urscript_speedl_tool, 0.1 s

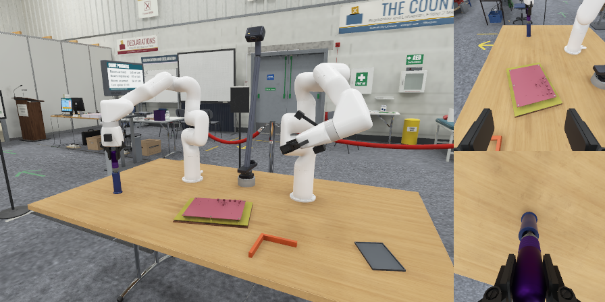R -592 337 1375, -1 100 2, 100 1 -4, 32. L 223 216 976, -81 43 40, 45 0 89, 80. Camera 547, 0 23 97, 100 1 0

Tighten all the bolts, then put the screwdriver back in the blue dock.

speedl(in_tool([0.001, -0.009, 0.020, 0.00, 0.00, 0.00]), a=5) # right
rq_move(255) # right
speedl(in_tool([0.000, 0.000, 0.000, 0.00, 0.00, 0.00]), a=5) # left
rq_move(25) # left
